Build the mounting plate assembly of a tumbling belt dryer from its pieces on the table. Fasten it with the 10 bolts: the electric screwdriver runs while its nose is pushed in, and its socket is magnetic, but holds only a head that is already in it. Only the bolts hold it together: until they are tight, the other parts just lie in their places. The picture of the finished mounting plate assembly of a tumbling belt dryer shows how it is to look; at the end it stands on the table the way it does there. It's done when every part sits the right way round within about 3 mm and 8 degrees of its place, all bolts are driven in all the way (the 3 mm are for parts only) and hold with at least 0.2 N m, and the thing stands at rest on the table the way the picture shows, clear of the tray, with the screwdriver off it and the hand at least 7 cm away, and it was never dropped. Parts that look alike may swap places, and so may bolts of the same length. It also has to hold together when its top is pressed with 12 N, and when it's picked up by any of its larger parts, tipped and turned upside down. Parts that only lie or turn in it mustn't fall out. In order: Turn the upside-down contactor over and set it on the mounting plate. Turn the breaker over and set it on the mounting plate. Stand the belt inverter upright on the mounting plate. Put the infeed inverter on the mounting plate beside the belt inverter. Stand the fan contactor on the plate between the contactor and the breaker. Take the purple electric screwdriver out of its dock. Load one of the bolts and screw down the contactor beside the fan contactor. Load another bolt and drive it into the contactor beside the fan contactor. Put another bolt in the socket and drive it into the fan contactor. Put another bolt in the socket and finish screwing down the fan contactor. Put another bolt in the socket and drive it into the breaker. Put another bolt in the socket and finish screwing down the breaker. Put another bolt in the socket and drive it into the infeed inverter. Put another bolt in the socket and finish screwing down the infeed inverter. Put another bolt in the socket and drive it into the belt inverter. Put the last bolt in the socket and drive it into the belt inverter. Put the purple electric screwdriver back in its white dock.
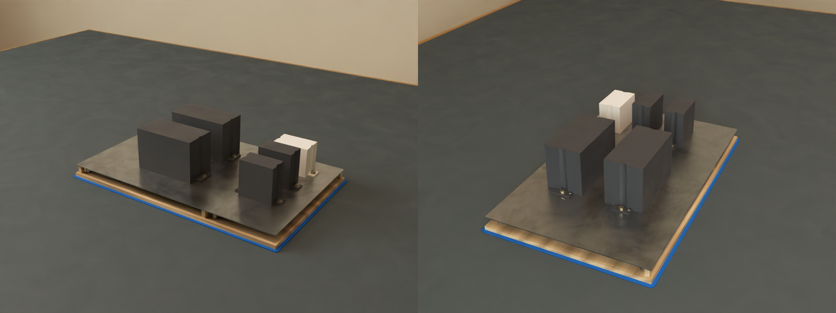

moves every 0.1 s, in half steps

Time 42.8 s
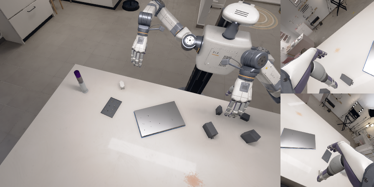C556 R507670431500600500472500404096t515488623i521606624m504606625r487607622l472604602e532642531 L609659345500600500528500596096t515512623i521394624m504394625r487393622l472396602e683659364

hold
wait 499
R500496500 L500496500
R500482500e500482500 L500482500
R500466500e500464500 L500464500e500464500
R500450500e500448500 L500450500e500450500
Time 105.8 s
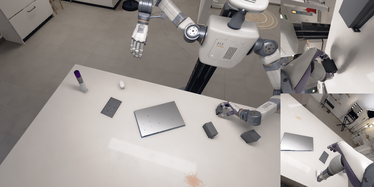C556 R507652431500600500472500404096t515488623i521606624m504606625r487607622l472604602e532624531 L650747384431571514480500402043t515484625i524426626m506426626r490460566l479461560e743708395

Lt502478495i499508498m500508497r500500497l501500497
Lt502471492i499513497m500512496l501500497
Lr500500497l501499497
Lt502472492i498516496m499516495r500500497l501500497
Lr500500497l500500498
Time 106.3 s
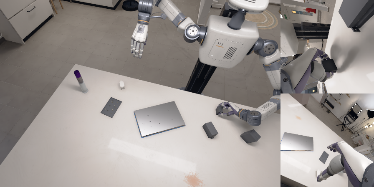C556 R507652431500600500472500404096t515488623i521606624m504606625r487607622l472604602e532624531 L650748384431571514480500402038t515480624i524427625m506427625r490460561l479461555e743708395

Lr500500497l500500498
Lr500500497l500500498
Lm500515495l500499498
Lr499499498l500499498
hold
Ll500499499
Lr500499499
Ll500499499
Lr500498499
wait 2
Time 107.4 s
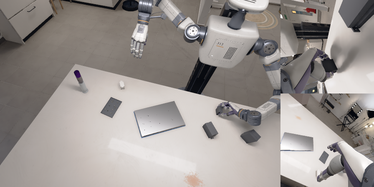C556 R507652431500600500472500404096t515488623i521606624m504606625r487607622l472604602e532624531 L650748384431571514480500402038t515480624i524427625m507427625r490457556l478458551e743708395

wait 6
L500498500
L500492500500498500500
L500482498500498498500
L500472498502496494500
L502466498504494486500
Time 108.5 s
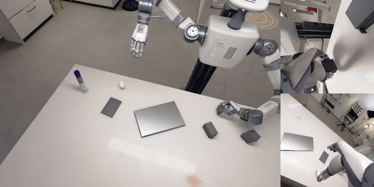C556 R507652431500600500472500404096t515488623i521606624m504606625r487607622l472604602e532624531 L650744383433573513482501402038t515480624i524427625m507427625r490457556l478458551e744707394

L502470498508490478500e496480478
L502476494510486468500
L502484494513482460500
L500490494515478454500
L500494492517478452500
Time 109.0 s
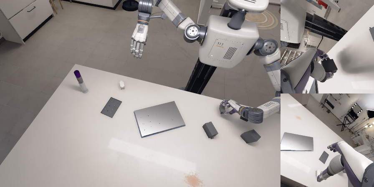C556 R507652431500600500472500404096t515488623i521606624m504606625r487607622l472604602e532624531 L651740382457589513500515401038t515480624i524427625m507427625r490457556l478458551e740703388

L500496492517478452500
L500496492515478452500
L500498492515478450500
L500498490515478450500
L500498490515476450500
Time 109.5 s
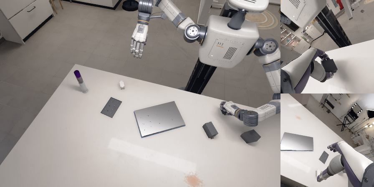C556 R507652431500600500472500404096t515488623i521606624m504606625r487607622l472604602e532624531 L653739380495598522527522406038t515480624i524427625m507427625r490457556l478458551e731701381

L500500490515476452500
L500500490515478452500
L500500490515478452500e464488478
L500500490517478450500e468474474
L502500488515478452500
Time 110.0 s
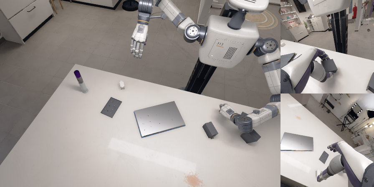C556 R507652431500600500472500404096t515488623i521606624m504606625r487607622l472604602e532624531 L655739378530588537554516417038t515480624i524427625m507427625r490457556l478458551e722698376

L502504488515478454500e472482482
L504510492513480458500e474484484
L502516494510484466500e478482484
L502524496506490476500
L500532496504492486500
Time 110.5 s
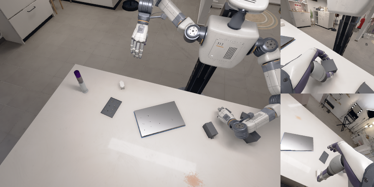C556 R507652431500600500472500404096t515488623i521606624m504606625r487607622l472604602e532624531 L656742377549572550568505427038t515480624i524427625m507427625r490457556l478458551e716694372

L500536498502496492500
L502532498
L502524500
L500514500
hold
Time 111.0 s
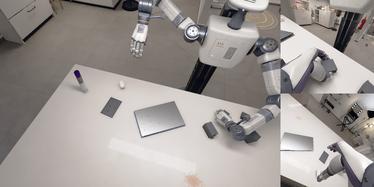C556 R507652431500600500472500404096t515488623i521606624m504606625r487607622l472604602e532624531 L656748377550570551569503428038t515480624i524427625m507427625r490457556l478458551e714697373

L500502500
hold
hold
hold
Lm499515495
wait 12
L500500500502500500500
L498500502
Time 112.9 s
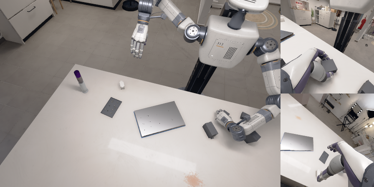C556 R507652431500600500472500404096t515488623i521606624m504606625r487607622l472604602e532624531 L656749377550570551569504428038t515480624i523427625m506427625r490457556l478458551e714697373

L498502502
L500504502
L500506500
L500506500
hold
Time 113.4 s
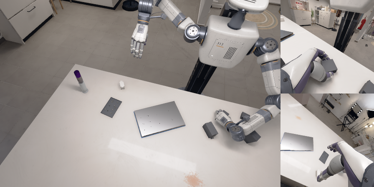C556 R507652431500600500472500404096t515488623i521606624m504606625r487607622l472604602e532624531 L656750377550570551569504428038t515480624i523427625m506427625r490457556l478458551e713698373

hold
L500500500
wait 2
Lt501472492
hold
Lt502473493i499515497m500514496
Lt501487498i500507499m500507498
Lt501500500i500499500m499500500
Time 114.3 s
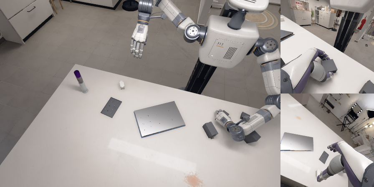C556 R507652431500600500472500404096t515488623i521606624m504606625r487607622l472604602e532624531 L656750377550570551569504428039t514481624i524427625m506427625r490457556l478458551e713698373

Lt501502500i499497500m500498500
Lt500504500i499495500m500496500
Lt500510500i500489500m500488500r500501502l500501502
Lt500511500i500491500m500489500r500501504l500501503
Lt500506500m500493500r500503505l501503504
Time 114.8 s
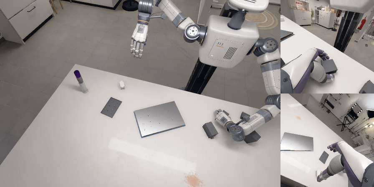C556 R507652431500600500472500404096t515488623i521606624m504606625r487607622l472604602e532624531 L656750377550570551569504428059t515491625i523416626m506416626r490458558l478459552e713698373

Lt500501500i500499500m500499500r500501506l501501505
hold
Lr500499503l500500503
L500494500r500500502
L500484500r500500502l500500502
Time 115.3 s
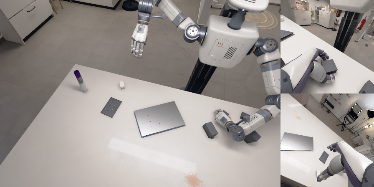C556 R507652431500600500472500404096t515488623i521606624m504606625r487607622l472604602e532624531 L656750377550570551569504428062t515492624i523415626m506415626r490459565l479461558e713698373

L500468500
L500454500r500500501e510478490
L500454498
L502462500
L502478502
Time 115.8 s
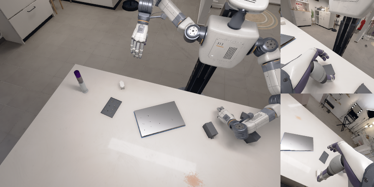C556 R507652431501600500472500404096t515488623i521606624m504606625r487607622l472604602e532624531 L656740377550570551569504428062t515492624i523415626m506415626r490459566l478460559e716694371

L502490500
hold
hold
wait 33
Lt500502500i500497500m500497500
L500498502496500504500
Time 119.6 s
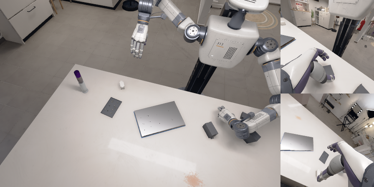C556 R507652431500600500472500404096t515488623i521606624m504606625r487607622l472604602e532624531 L656739377550570551569504428062t515492625i523415626m506415626r490459566l479460559e716693371

L500498502492500510500m500498500
L504494504484500518500
L506492504476500524500
L508490506468498532500
L508490508464498538500
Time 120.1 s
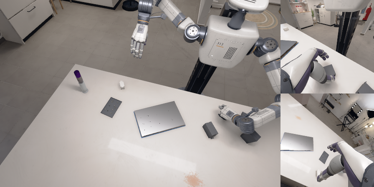C556 R507652431501600500472500404096t515488623i521606624m504606625r487607622l472604602e532624531 L657738377536585538568504427066t515494625i523412626m506413626r490459566l479460559e726691373

L510490510461498540500
L512490508461500540500e580480535
L512492508462500538500
L510492508461498540500
L510494510461498540500
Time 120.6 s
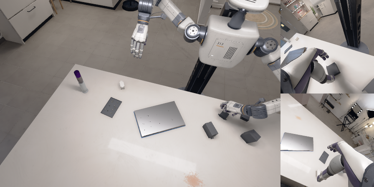C556 R507652431501600500472500404096t515488623i521606624m504606625r487607622l472604602e532624532 L658736378503600506568502427066t515494625i523412626m506413626r490459566l479460559e746687383

L510496510461498540500
L510496508461498540500
L510496508461498540500
L510498508461500540500
L510500508462500538500
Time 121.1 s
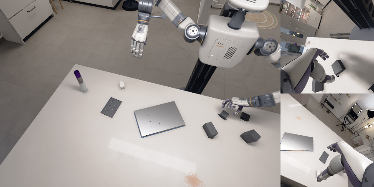C556 R507652431501600500472500404096t515488623i521606624m504606625r487607622l472604602e532624532 L659735379470591472568501427066t515494625i523412626m506413626r490459566l479460559e764682399

L508506506466498536500
L508512506470498532500
L504522504478500524500
L502526504484500516500
L500526502492500508500
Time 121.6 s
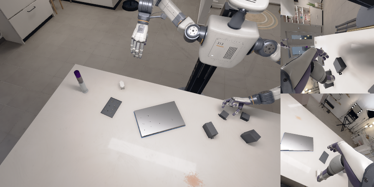C556 R507652431501600500472500404096t515488623i521606624m504606625r487607622l472604602e532624532 L660738379450572452569500427066t515494625i523412626m506413626r490459566l479460559e772677409

L502520500496500504500
L500512500
hold
hold
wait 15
L500502500
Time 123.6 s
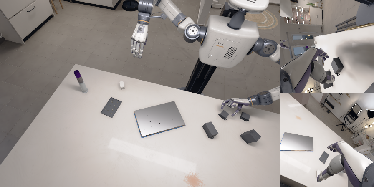C556 R507652431500600500472500404096t515488623i521606624m504606625r487607622l472604602e532624532 L660740380449571451569500427066t515494625i523412626m506413626r490459566l479460559e772678410

L500508500
L500516500
L500524500
L500530500
L500532500
